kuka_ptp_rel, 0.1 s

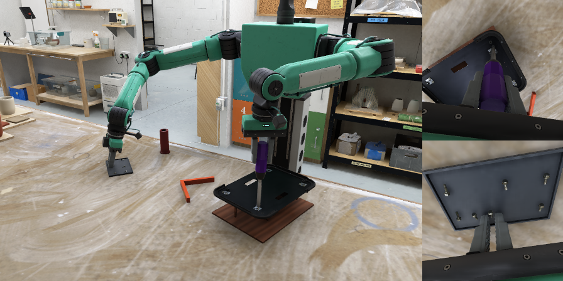R joints 68 57 -93 78 -113 60 -114, 651 -496 17, 20 -15 -97, 60 80 0, 9. L joints 97 26 -104 65 -77 84 71, 736 199 250, -4 -2 -100, 56 -83 0, 29. Torso joints 660. Base. Camera 1539 510 650, -80 -47 -38, -51 86 1

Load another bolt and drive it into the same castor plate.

R: GRIP(9.5)
L: GRIP(0.0)
